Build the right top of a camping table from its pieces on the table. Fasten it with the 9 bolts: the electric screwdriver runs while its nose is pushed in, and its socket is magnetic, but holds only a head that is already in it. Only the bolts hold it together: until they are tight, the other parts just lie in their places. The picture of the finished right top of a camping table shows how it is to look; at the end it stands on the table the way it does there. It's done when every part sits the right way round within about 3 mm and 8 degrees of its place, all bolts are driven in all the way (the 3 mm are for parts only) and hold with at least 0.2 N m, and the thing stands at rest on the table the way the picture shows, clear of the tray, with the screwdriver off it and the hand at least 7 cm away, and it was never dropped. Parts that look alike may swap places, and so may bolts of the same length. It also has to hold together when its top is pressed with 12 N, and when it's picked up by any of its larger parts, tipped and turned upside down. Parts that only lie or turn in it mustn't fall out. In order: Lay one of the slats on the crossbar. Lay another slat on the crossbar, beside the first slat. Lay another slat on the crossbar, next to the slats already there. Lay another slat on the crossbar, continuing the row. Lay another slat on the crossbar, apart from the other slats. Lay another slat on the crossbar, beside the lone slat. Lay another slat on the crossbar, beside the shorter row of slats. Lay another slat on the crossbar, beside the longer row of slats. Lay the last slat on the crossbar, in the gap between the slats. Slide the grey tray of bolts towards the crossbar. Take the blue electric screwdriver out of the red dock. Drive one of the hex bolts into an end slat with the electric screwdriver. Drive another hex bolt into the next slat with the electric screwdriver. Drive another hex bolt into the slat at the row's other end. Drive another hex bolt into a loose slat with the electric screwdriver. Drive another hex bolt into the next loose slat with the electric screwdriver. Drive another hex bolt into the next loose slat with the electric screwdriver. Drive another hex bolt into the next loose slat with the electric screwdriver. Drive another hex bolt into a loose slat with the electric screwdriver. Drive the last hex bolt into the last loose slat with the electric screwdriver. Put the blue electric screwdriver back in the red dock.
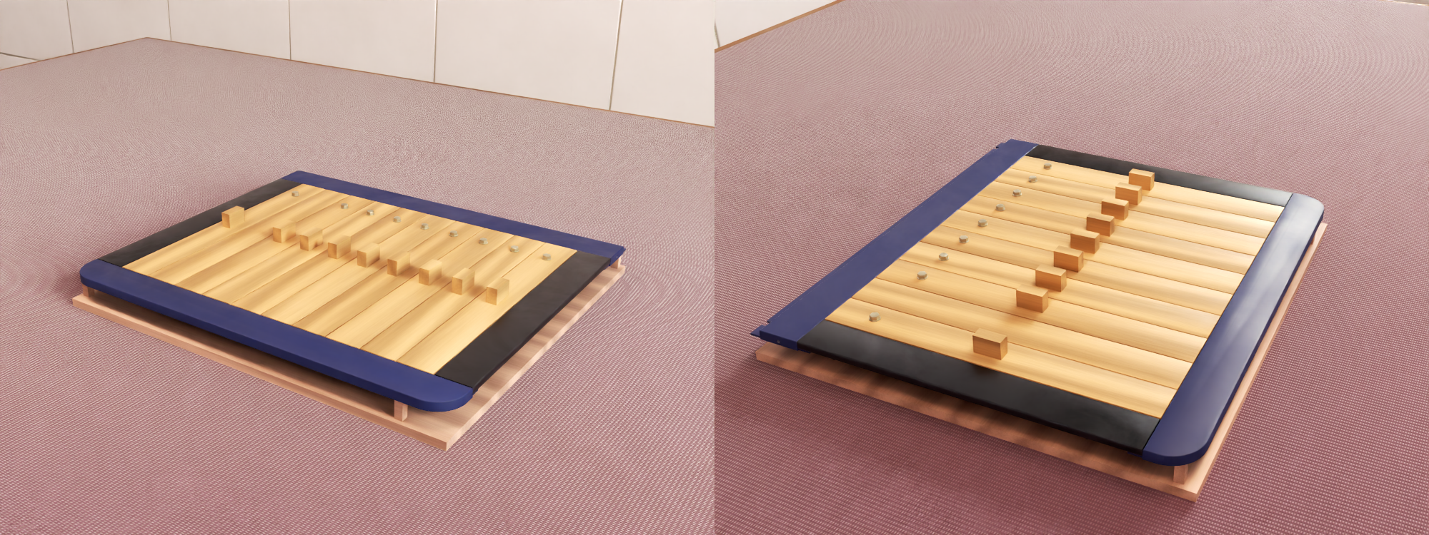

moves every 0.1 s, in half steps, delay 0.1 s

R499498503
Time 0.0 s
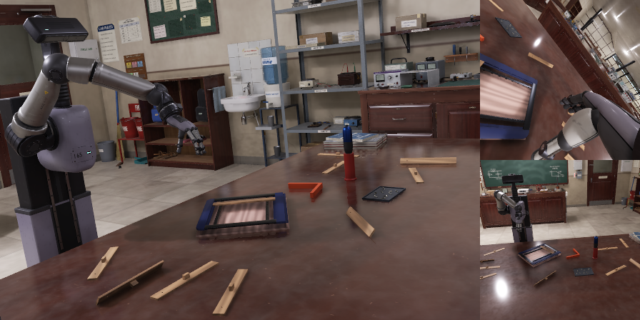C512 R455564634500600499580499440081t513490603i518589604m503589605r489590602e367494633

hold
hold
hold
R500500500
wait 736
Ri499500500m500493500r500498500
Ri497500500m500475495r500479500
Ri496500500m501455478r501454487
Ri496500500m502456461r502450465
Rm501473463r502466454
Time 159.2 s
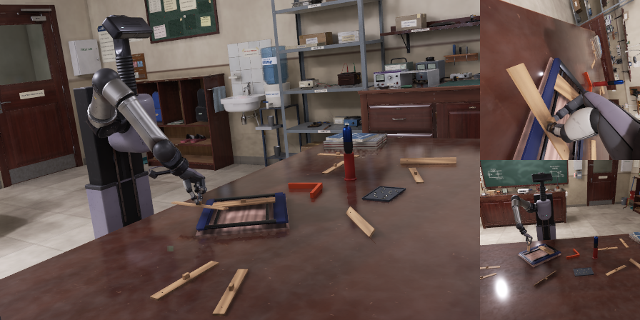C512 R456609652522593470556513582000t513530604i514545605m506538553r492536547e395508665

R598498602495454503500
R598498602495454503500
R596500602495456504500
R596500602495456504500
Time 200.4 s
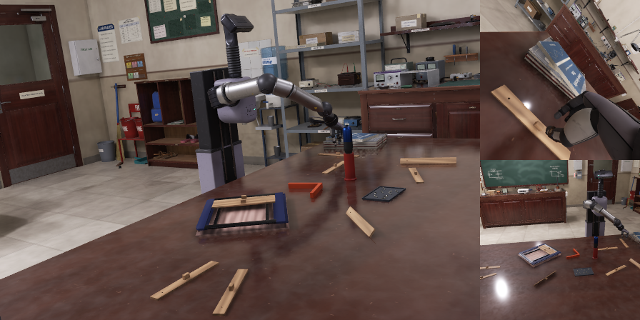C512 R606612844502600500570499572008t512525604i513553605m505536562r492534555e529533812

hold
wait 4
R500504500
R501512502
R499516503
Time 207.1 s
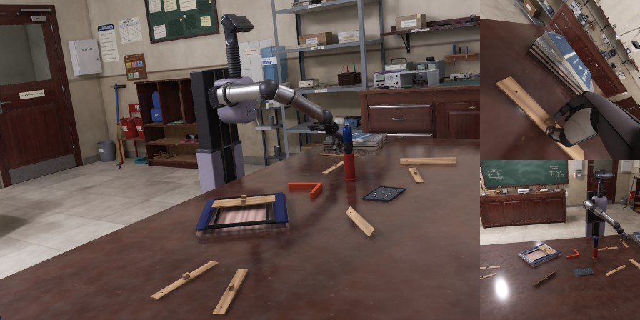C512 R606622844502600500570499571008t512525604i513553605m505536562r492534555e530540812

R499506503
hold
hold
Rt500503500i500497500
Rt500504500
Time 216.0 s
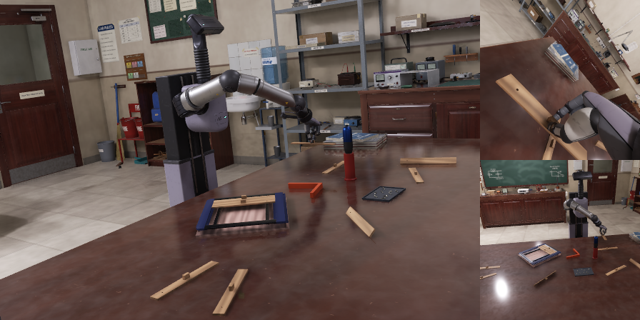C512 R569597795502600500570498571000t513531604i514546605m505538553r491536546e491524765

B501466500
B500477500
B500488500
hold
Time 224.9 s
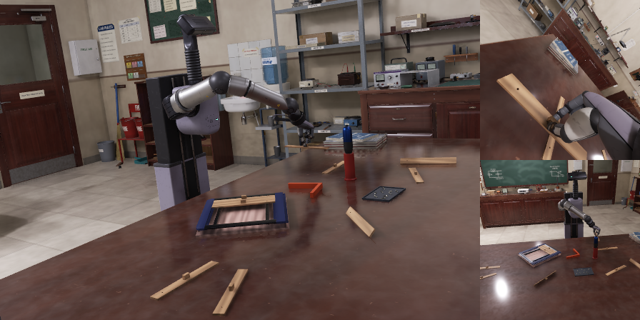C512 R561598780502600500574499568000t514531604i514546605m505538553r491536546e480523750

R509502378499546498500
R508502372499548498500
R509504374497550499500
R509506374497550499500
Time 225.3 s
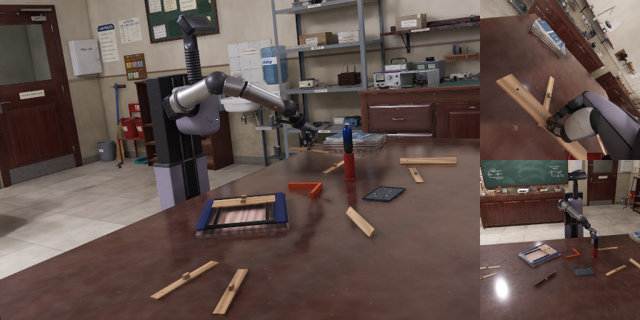C512 R563598764503600500586498550000t513531604i514546605m505538553r491536546e478523747

R505506376497550499500
R501506377497550499500
R495506378497550499500i501491497
R489506383497550499500
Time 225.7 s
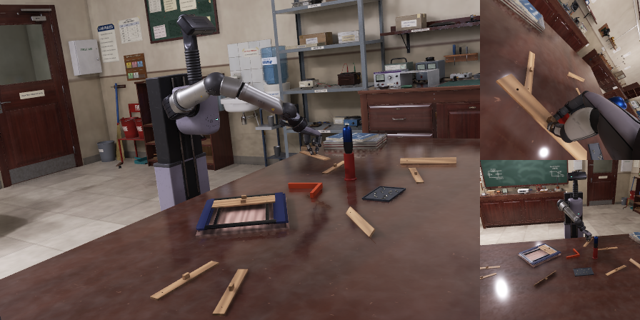C512 R564599744503600498597498524000t513531604i514546605m505538553r491536546e476524745

R482506389497550499500t501510496
R479506395497552499500
R474506399497552499500
R469504402497550499500i502490496
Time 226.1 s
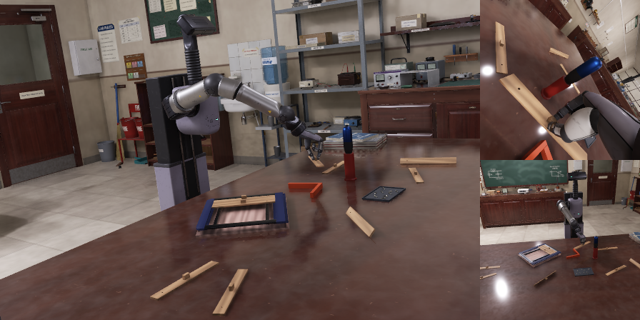C512 R562601725502600497600498497000t513531604i514547605m505538553r491536546e476525745

R465504404497550499500
R461502408496550500500
R456502412496550500500
R451502417496550500500
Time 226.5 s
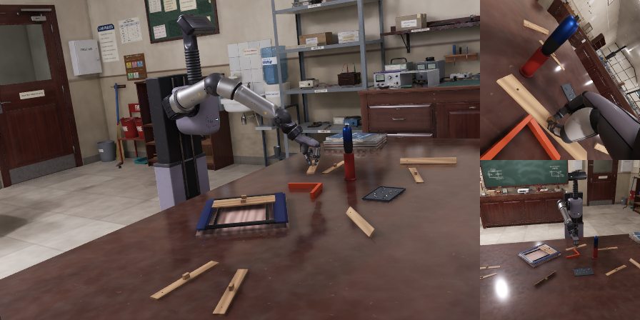C512 R557602709501600496595497469000t513531604i514547605m505538553r491536546e476524746

R446504419497550499500
R441508422497550499500
R433508424498550501500
R428508428498550501500
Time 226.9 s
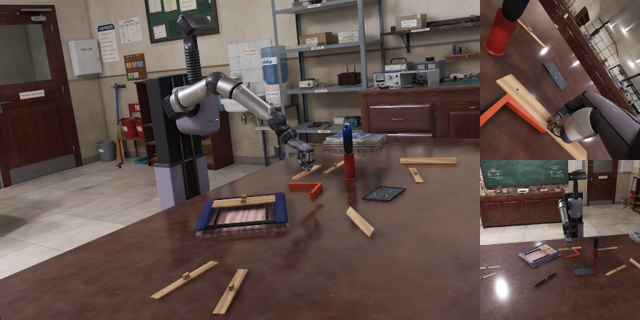C512 R549603695500600494583497444000t513531604i514547605m505538553r491536546e478524747

R423508431496552502500
R421506436496552502500
R416504440496550502500
R413502444498550501500
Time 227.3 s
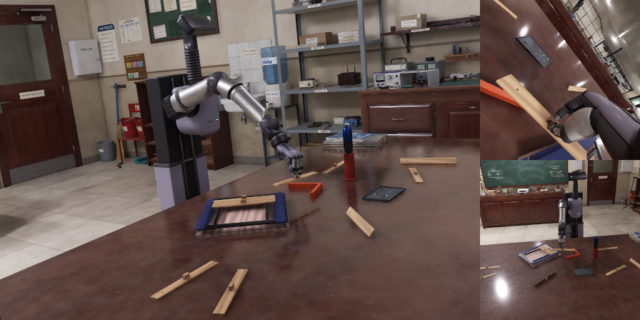C512 R537605684498600494564497423000t513531604i514547605m505538553r491536546e479524749

R408504446498550501500
R403506449498550501500
R399506455497550504500
R394506460497550504500
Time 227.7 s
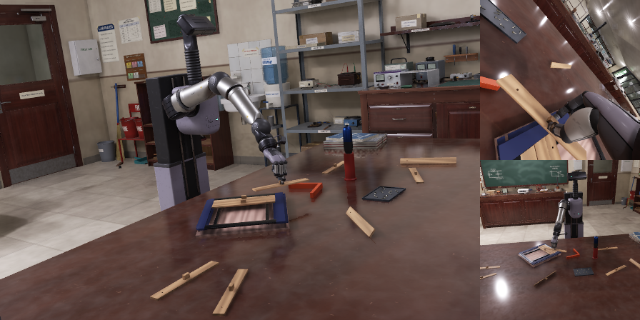C512 R521607673496600495537496407000t513531604i514547605m505538553r491536546e481524750

R390504464499552503500
R386504466498550501500
R383502465498550501500
R391504468498546501500
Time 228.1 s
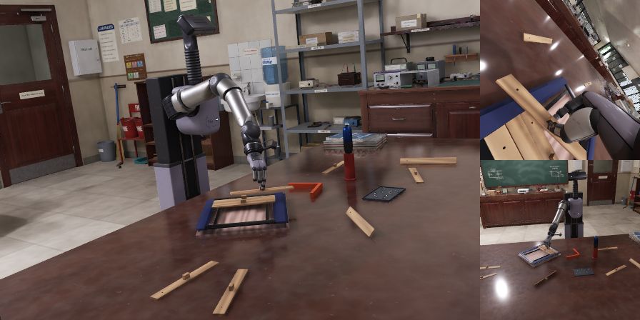C512 R506608667494600496513496401000t513531604i514547605m505538553r491536546e481525750

R417508475499536503500
R447512486499524503500
R472508493t502510497
hold
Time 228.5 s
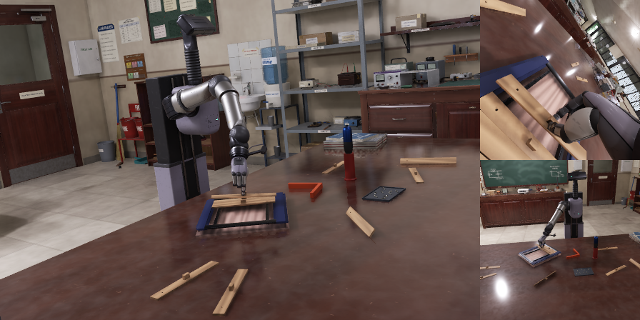C512 R491610662492600497491496400000t513531604i514547605m505538553r491536546e480527748

hold
hold
R499498503
hold
hold
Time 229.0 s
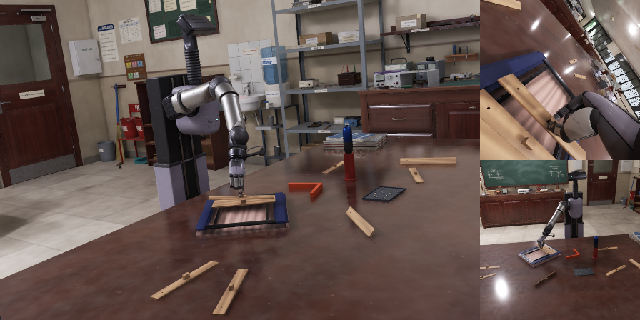C512 R490610662491600497489496401000t514531604i514547605m505538553r491536546e480528748

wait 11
Ri501490496
hold
hold
hold
hold
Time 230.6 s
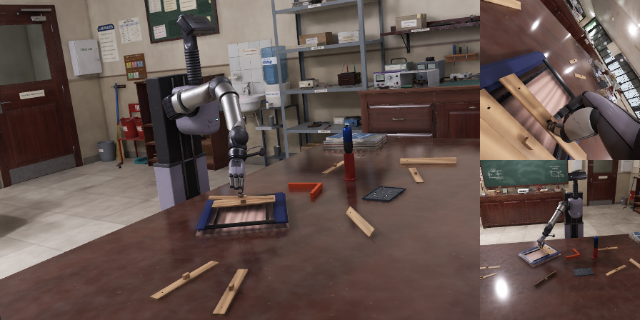C512 R490610662491600497489496401000t514531604i514547605m505538553r491536546e480528748

hold
hold
Rt501510496
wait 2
Rt501510497
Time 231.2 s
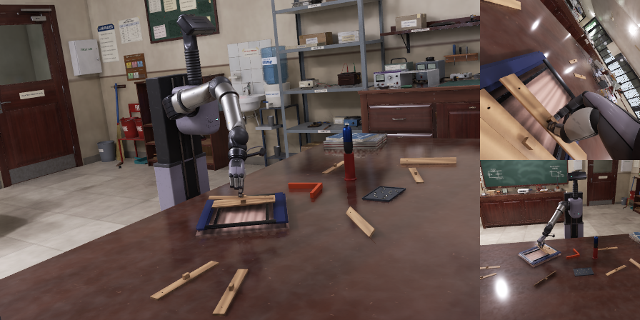C512 R490610662491600497489496401000t514531604i514547605m505538553r491536546e480528748

hold
hold
hold
hold
hold
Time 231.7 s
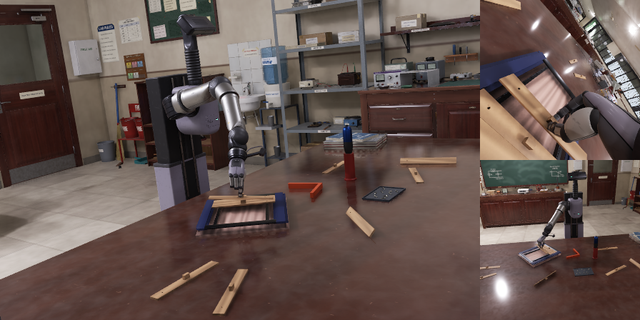C512 R490610662491600497489496401000t514531604i514547605m505538553r491536546e480528748

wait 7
Rt500510496
hold
hold
hold
hold
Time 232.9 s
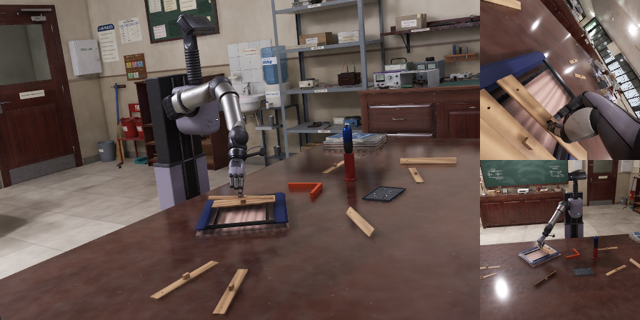C512 R490610662491600497489496401000t513531604i514547605m505538553r491536546e480528748

hold
hold
Rt501510497
hold
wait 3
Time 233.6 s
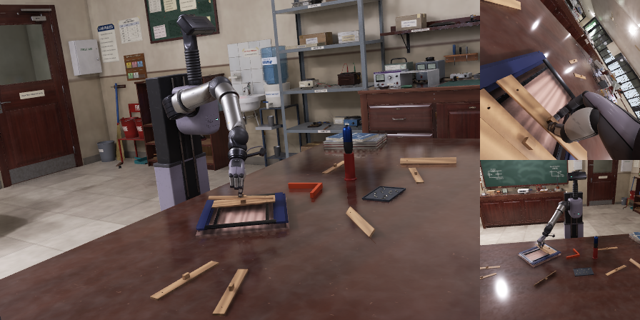C512 R490610662491600497489496401000t513531604i514547605m505538553r491536546e480528748

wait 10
Rt502510496
hold
hold
Rt501510497
hold
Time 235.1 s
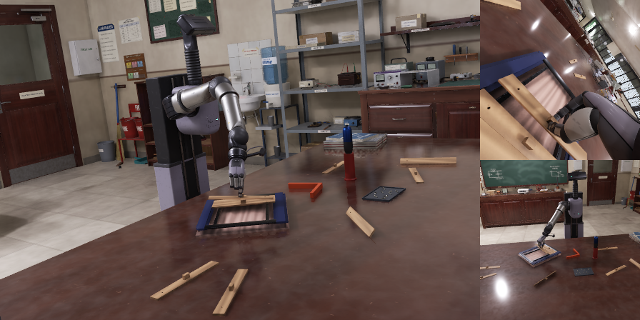C512 R490610662491600497489496401000t513531604i514547605m505538553r491536546e480528748

hold
hold
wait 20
R499506503497498499500
R499518503495496498500
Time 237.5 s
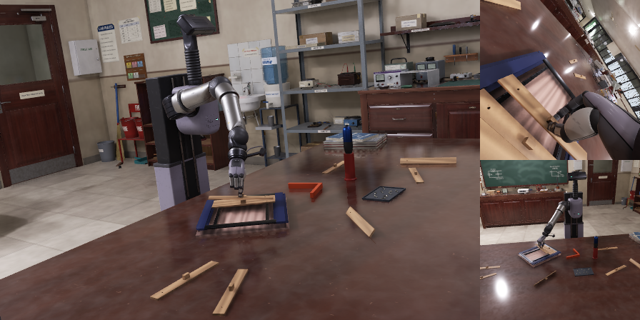C512 R490610662491600497489496401000t513531604i514547605m505538553r491536546e480528748

R497530504495496498500
R497534504494496496500
R499530503494496496500
R502522504496498495500
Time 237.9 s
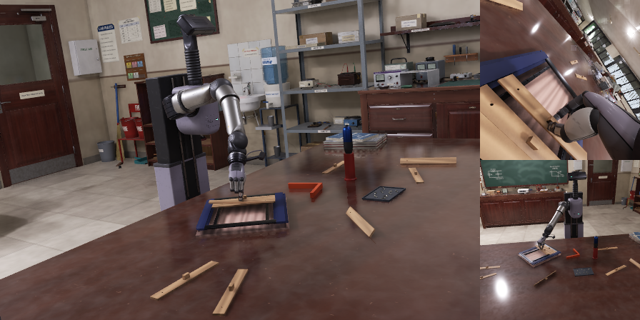C512 R489614662493600494491493401000t513531604i514547605m505538553r491536546e481531748

R506514504497498495500
R510508502499500494500
R507504505499500494500
R504504509499500494500
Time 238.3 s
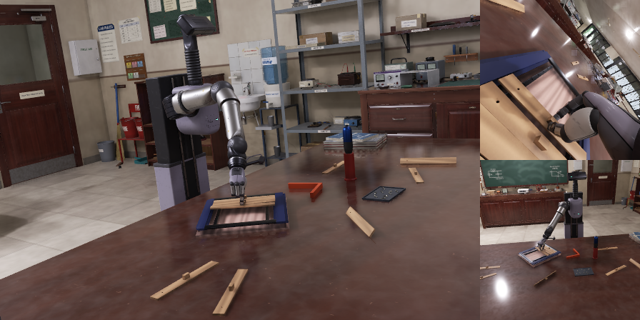C512 R490618662495600492492492401000t513531604i514547605m505538553r491536546e481533748

R501502511
R499500512
R500500509499500498500
R501502506
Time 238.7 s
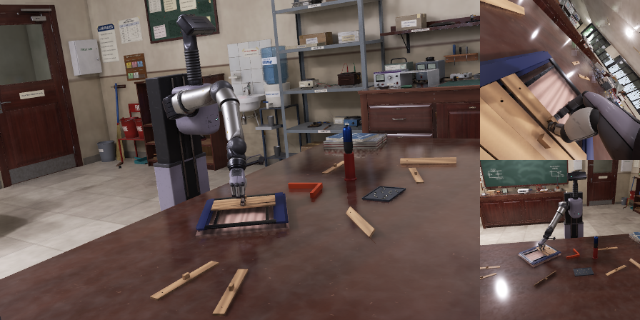C512 R490618663498600492492492401000t513531604i514547605m505538553r491536546e481532748

hold
hold
hold
Rt502508497
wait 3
Rt501508497
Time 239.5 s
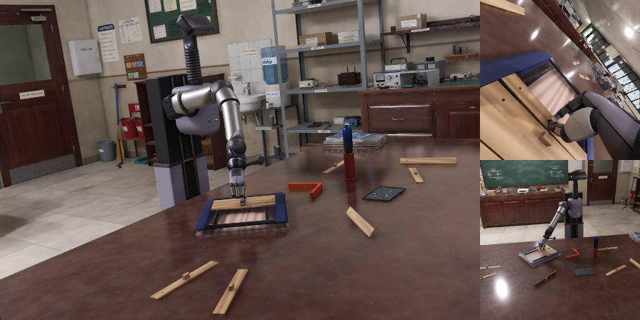C512 R490618663499600492491492401000t513532603i514547605m505538553r491536546e481532748

hold
hold
hold
Ri502489496
hold
hold
hold
hold
Ri501488496
hold
hold
hold
hold
hold
hold
hold
hold
hold
hold
hold
Ri502488495
hold
hold
hold
Ri502489496
hold
hold
hold
hold
Rt501508498
hold
Ri502488495
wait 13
R500502504500498500500
R502502508500494500500
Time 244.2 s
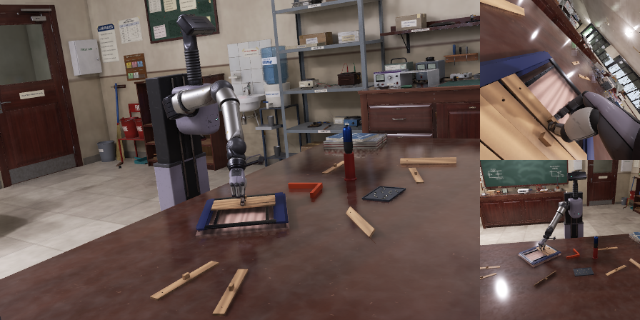C512 R490618663499600492491492401000t513532604i513547605m505538553r491536546e481532748

hold
R502502508500494500500
hold
R501502506
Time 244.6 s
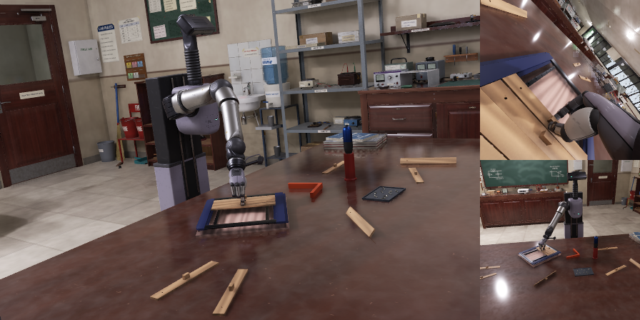C512 R491618664499600491494491401000t513532604i513548605m505538553r491536546e481531748

hold
hold
hold
hold
hold
hold
hold
hold
hold
hold
hold
hold
Rt501507497
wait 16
Rt501507498
hold
hold
hold
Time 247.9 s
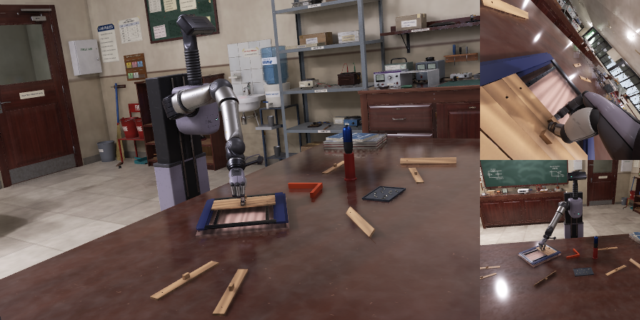C512 R491618664499600491495491400000t513531604i513547605m505538553r491536546e481531748

hold
hold
hold
hold
hold
hold
hold
hold
hold
hold
hold
hold
hold
hold
hold
hold
hold
hold
hold
hold
hold
hold
hold
hold
hold
hold
hold
hold
hold
hold
hold
hold
hold
hold
hold
hold
hold
hold
hold
hold
hold
Ri502487495
hold
Ri502488495
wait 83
Rt501508498i502487495
Rt503519492i505477488m500500501r501499501
R500500504t504526487i507471483
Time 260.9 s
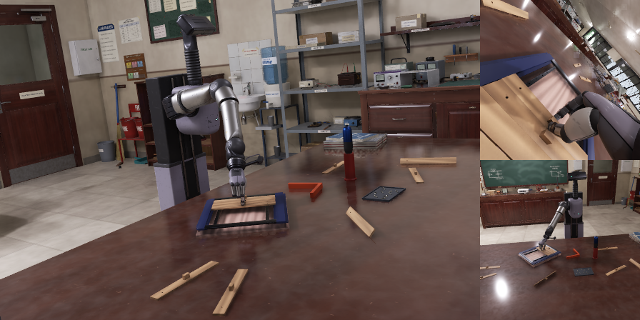C512 R491618664499600491495491400000t513531604i514547605m505538553r491536546e481531748

Rt502512495i503486494r500500501
Rt500498501i500503501m500500499r499501499
Rt499496501i499504501m500500499
R501498502
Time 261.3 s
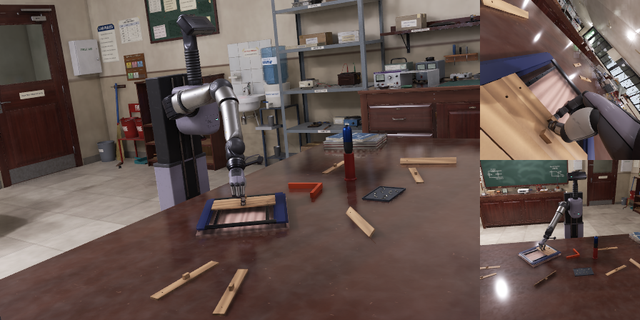C512 R491618664499600492495492400000t513533603i515547605m505538553r491536547e481531748

hold
hold
R499496503t500494500i499503499
R499494503t500493500
R499486503t500493500i500503500
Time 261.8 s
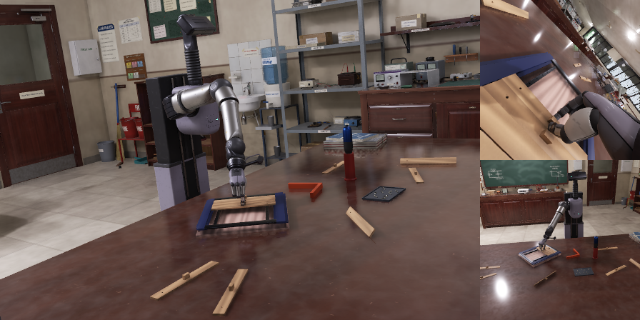C512 R491618664499600492495492400003t513529603i513550605m505537553r491537546e481530748

R500476504t500494500
R498460505
R498442505t500500501
R497426504t500502501m500500502r500499502
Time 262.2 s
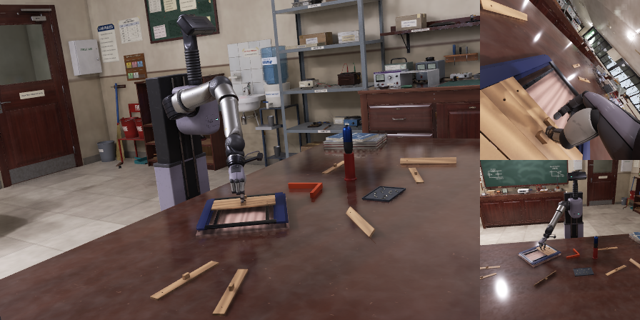C512 R490615665499600492495492400009t513524603i513552605m505537553r491537546e481528748

R497412504i499501500m500500505r501498505
R498418505t500501500r501498506
R500434504i500502500m500500505r501498506
R502458504i500501500m500500502r500499504
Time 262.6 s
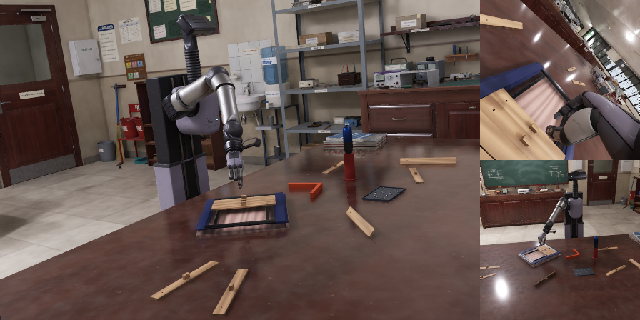C512 R490602665499600491495491400007t513526604i513553605m505537557r492534551e479519751

Rt500499500m500500502r500500503
R501490502m500500502
hold
Rm500500502
